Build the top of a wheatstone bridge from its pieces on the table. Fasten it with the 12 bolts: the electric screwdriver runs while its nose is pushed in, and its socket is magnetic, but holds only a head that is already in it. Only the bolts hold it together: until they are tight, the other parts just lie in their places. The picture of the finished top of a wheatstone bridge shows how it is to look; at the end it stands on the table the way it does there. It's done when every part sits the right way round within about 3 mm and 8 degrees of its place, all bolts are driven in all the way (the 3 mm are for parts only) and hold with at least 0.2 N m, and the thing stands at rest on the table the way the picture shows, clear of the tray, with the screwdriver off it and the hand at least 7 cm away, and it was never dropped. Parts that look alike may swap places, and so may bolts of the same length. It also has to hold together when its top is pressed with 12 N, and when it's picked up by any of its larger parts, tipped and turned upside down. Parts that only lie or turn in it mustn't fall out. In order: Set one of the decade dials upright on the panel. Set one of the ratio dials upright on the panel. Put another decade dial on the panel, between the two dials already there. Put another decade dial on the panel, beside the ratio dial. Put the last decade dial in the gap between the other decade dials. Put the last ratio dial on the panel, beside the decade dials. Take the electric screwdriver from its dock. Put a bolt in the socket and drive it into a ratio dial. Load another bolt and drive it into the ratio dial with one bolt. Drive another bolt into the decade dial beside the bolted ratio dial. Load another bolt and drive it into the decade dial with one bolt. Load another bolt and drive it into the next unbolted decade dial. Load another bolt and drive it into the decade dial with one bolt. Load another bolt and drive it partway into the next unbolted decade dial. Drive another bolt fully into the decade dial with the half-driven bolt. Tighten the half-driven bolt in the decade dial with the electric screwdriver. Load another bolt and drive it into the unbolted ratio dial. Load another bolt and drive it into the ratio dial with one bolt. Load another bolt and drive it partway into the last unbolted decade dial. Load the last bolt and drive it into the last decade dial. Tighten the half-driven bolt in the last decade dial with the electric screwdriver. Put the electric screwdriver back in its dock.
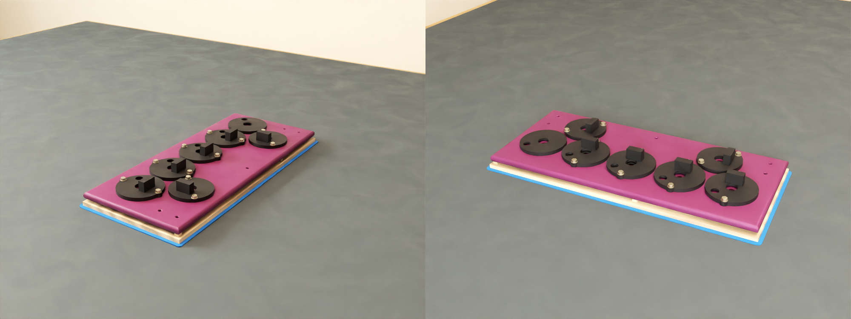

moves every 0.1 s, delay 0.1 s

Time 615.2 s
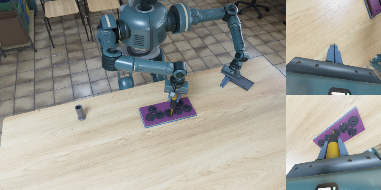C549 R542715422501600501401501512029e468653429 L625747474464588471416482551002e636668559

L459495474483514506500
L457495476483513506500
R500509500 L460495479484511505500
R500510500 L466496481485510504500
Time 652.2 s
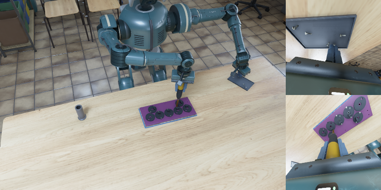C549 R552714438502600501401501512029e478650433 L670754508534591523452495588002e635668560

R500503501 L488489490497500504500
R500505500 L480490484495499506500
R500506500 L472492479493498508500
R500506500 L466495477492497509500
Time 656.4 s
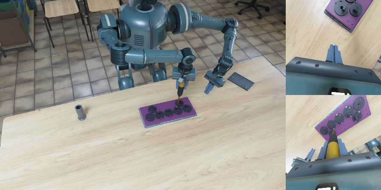C549 R553708439503600503401503511029e477648433 L599743458467591474438500579002e637683545

R526485504508500490500
R529489505509500488500
R531492506510500487500
R532493507510500486500
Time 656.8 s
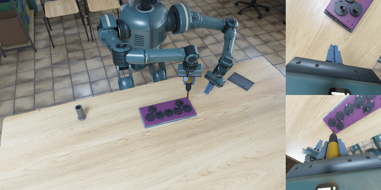C549 R564701440517597514402516513029e480650433 L599743458467591474438500579002e637683545

R529498507509500487500
R523504505508500488500
R514507504507501491500
R507508503505501494500e498509498
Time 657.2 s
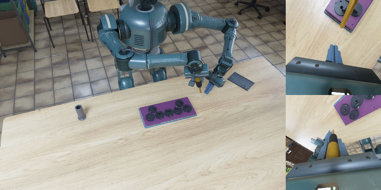C549 R576701443535589527407532516029e483658433 L599743458467591474438500579002e637683545

R503505502 L500500500e501499500
hold
hold
hold
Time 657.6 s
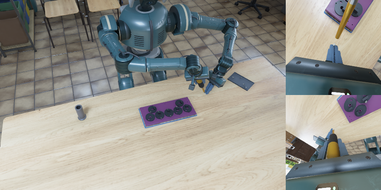C549 R578703444540586531409536518029e482660433 L599743458467591474438500579002e637682545

hold
hold
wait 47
L499498499
L497495497
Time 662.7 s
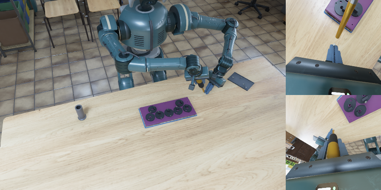C549 R578703444540586531409536518029e482660433 L599743458467591474438500579002e637682545

L494490496
L492487495
L493488495
L496492496
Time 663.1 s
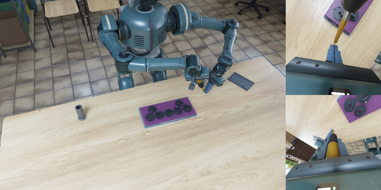C549 R578703444540586531409536518029e482660433 L596738456467591474438500579002e637683543

R500500500 L498494498
L498496499
R500499500498494498500
R500500500493485494500
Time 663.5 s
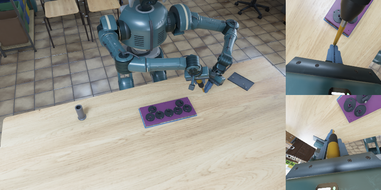C549 R578703443540586531408537517029e482660433 L595737456467591474438500579002e637683541

R501500501490478492500 L499498499
R501500500490476492500 L498499499
L499499498
R500500501502505501500
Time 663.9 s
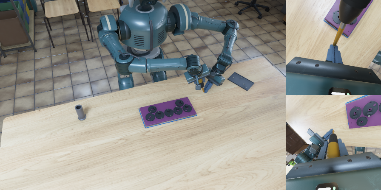C549 R578703443539586531413546484029e482661433 L595736455467591474438500579002e637683541

R500500502507517505500
R500500501510520506500 L499499500
R500500500508516505500
R500499500504508502500
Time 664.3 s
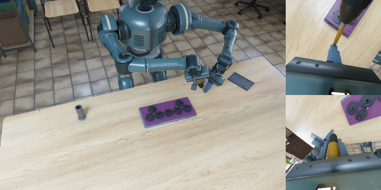C549 R578703443540586531408539508029e482661432 L594736455467591474438500579000e637684541

hold
hold
hold
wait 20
L499500500500500501515
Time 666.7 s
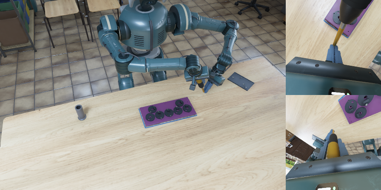C549 R578703443540586531408538513029e482660432 L595736455467591474438500579002e637683541

L499500500500500501513
L500500499
hold
L501499501
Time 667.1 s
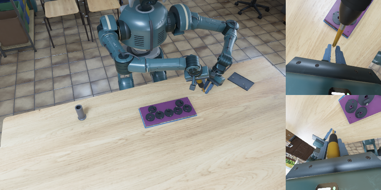C549 R578703444541586531409539513029e482661432 L594736455466590474438500579015e637684541

L503495503
R499499500500500501500 L505491505
R498496499499500502500 L505491504500501499500
R497493497498500503500 L504494503499503499494
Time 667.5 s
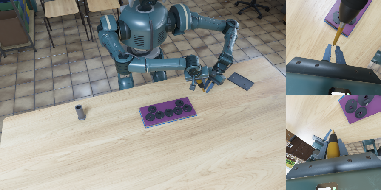C549 R578703443540586531408538513029e482661432 L595734456466590474438500579015e637682542

R491492492496501505500 L506496504497509497500
R485492488494501508500 L510496505495517494500
R480494484493501510500 L515498507493526491500
R478497482492501511500 L519502509491533488500
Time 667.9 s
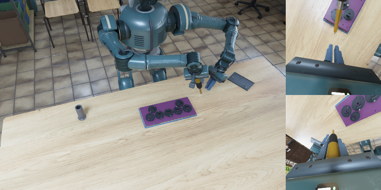C549 R574700440533591525406531512029e482656433 L598732458467591475451506587007e637680544

R476500480491501512500 L521505510490538487500
R475503480491502512500 L522505510490540487500
R477504481492502511500 L521505510491541487500
R479506483492501511500 L521506510491541488500
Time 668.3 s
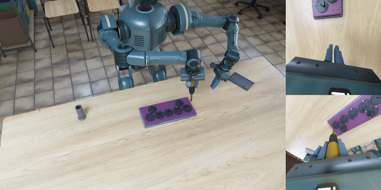C549 R564700432516598512402515511029e481650434 L607733462471593478506525597007e637678548

R483510487493501509500 L521506510492541488500
R488514492495501506500 L521506511492541488500
R493513495497500504500 L522505511492542489500
R497510498 L522505511493542489500
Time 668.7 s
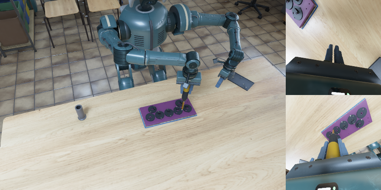C549 R556705426503600502401503512029e480649434 L616736466476595482565529570007e637676551

R500505500 L522505510494542490500
L522505509494542490500
L521506510494542490500
L521506511495543491500
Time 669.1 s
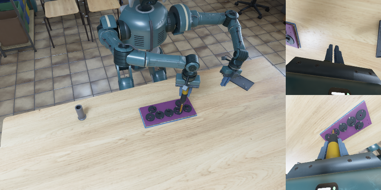C549 R555708426501600501401501511029e481650434 L626738471481597486597521514007e637674553

L521505511496543491500
L522504510496543491500
L521504509496543492500
L521504509497543493500
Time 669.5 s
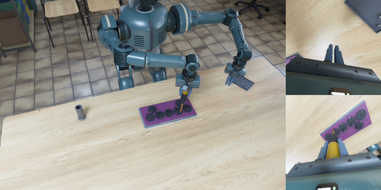C549 R556708426501600501401501511029e481650434 L635741476486599490587507450007e637673555

L522504509498543493500
L522504509498543493500
L521504510498543494500
L521504510499543494500
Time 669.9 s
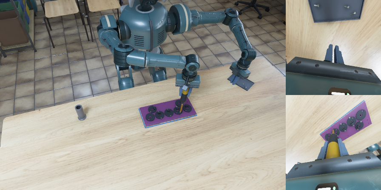C549 R556708426501600501401501511029e481650434 L645743480491599494539498408007e636672555

L521505511500544494500
L520506511500544495500
L521505511500542496500
L521505511501540496500
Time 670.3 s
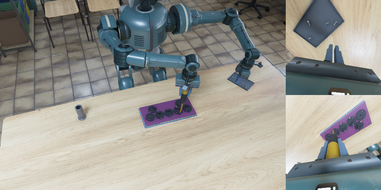C549 R556708426501600501401501511029e481650434 L655745485496600497474496404007e636672556

L520507510501533496500
L518509509501525497500
L516509508501515499500
L514508507500506500500
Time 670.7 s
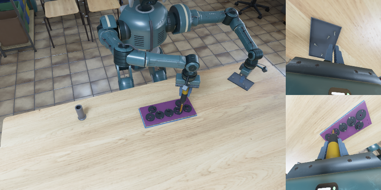C549 R556708426501600501401501511029e481650434 L664748489500600500430500428007e636672556

L510506505
L506504503
hold
hold
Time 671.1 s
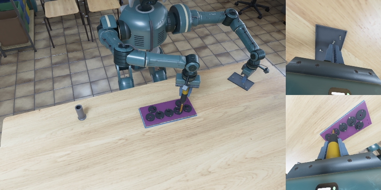C549 R556708426501600501401501511029e481650434 L668751491500600500427500432007e636673555

L500500500
hold
hold
hold
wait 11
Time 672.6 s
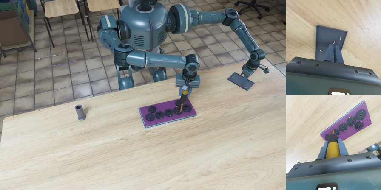C549 R556708426501600501401501511029e481650434 L669751491500600500427500432007e636673555

hold
hold
hold
hold
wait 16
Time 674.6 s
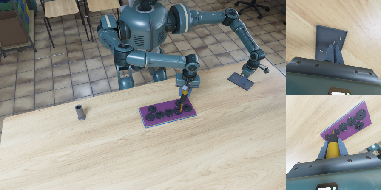C549 R556708426501600501401501511029e481650434 L669751491500600500427500432007e636673555

hold
hold
hold
hold
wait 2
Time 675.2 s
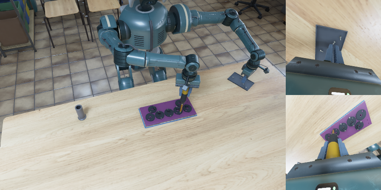C549 R556708426501600501401501511029e481650434 L669751491500600500427500432007e636673555

hold
hold
hold
hold
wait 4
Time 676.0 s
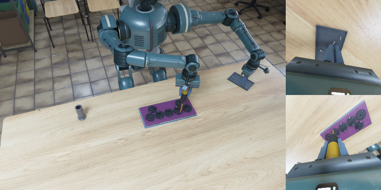C549 R556708426501600501401501511029e481650434 L669751491500600500427500432007e636673555

hold
hold
hold
hold
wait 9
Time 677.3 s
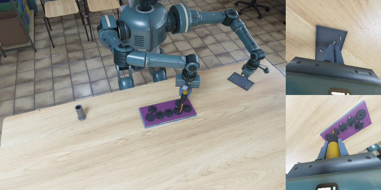C549 R556708426501600501401501511029e481650434 L669751491500600500427500432007e636673555

hold
hold
hold
hold
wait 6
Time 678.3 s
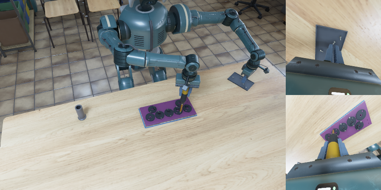C549 R556708426501600501401501511029e481650434 L669751491500600500427500432007e636673555

hold
hold
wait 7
R500500500
R499503500 L501503500500501500500
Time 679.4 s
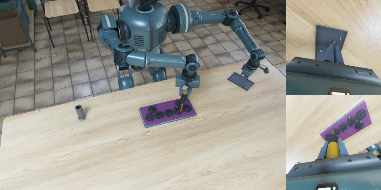C549 R556708426501600501401501511029e481650434 L669751491500600500427500432007e636673555

R499506500 L501507500500502500500
R499507501 L501510499
R499507502 L501510498
R499505501 L500508499
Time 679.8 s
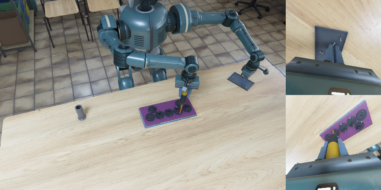C549 R555710426501600501401501511029e480651434 L669753491500600500425500433007e637675554

R500504500 L500506500e500499497
R501503499
R501503500
hold
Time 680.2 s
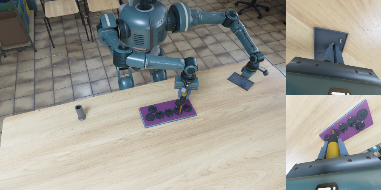C549 R555712426502600501401502511029e480652433 L669755490500600499426500433007e637675553

hold
hold
L499506500501500500493
hold
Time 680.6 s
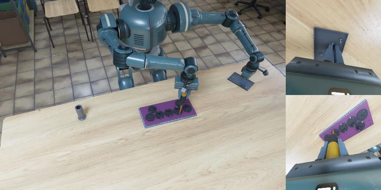C549 R555713426502600501401502511029e480652433 L669755490501600499426500433007e637675553

hold
hold
hold
hold
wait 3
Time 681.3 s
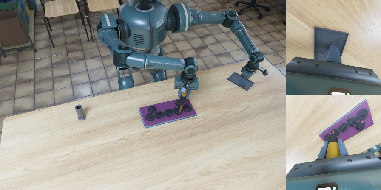C549 R555712426502600501401502511029e480652433 L669755491501600500426501433000e637675553

hold
hold
hold
hold
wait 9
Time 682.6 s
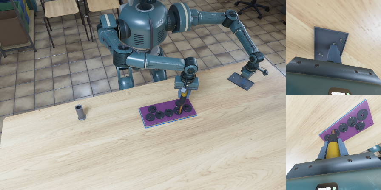C549 R555712426502600501401502511029e480652433 L669755490501600500426501433000e637675553

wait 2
R501501500
R501499500
R502497500
hold
R501499500
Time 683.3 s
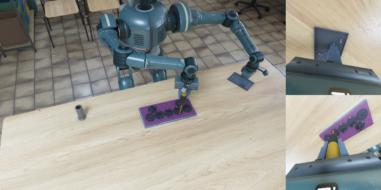C549 R555712426502600501401501511029e481652433 L669755490501600500426501433000e637675554

R500501501
R500502500
R501503499
R501503499
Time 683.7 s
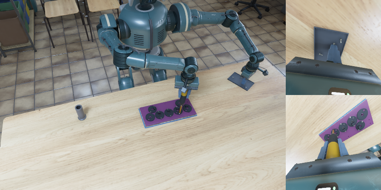C549 R555712426502600501401501511029e481652433 L669755490501600500426501433000e637675553

hold
hold
hold
hold
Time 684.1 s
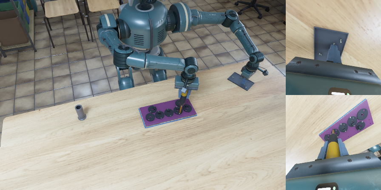C549 R555712426502600501401501511029e481652433 L669755490501600500426501433000e637675553

hold
hold
hold
hold
